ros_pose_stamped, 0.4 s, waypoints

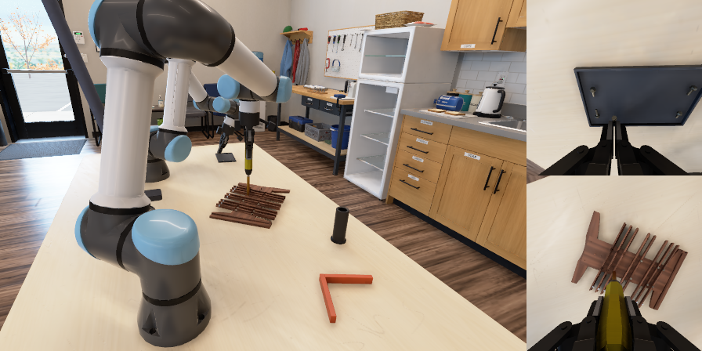R 400 69 193, 0 -1 -100, -30 -95 1, 29. L 429 617 40, -37 6 -93, -15 -99 0, 2. Camera 39 -926 521, 36 85 -37, 92 -38 3
right_pose: {position: {x: 0.3997, y: 0.0691, z: 0.1933}, orientation: {x: 0.988, y: -0.151, z: 0.000, w: 0.005}}
right_gripper: {position: 0.0285}
left_pose: {position: {x: 0.4289, y: 0.6173, z: 0.0399}, orientation: {x: -0.979, y: 0.074, z: 0.189, w: 0.015}}
left_gripper: {position: 0.0017}

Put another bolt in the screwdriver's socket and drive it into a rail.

right_pose: {position: {x: 0.3996, y: 0.0690, z: 0.1884}, orientation: {x: 0.988, y: -0.151, z: 0.002, w: 0.003}}
right_gripper: {position: 0.0188}
left_pose: {position: {x: 0.4389, y: 0.5850, z: 0.0846}, orientation: {x: -0.970, y: 0.137, z: 0.197, w: -0.024}}
left_gripper: {position: 0.0000}
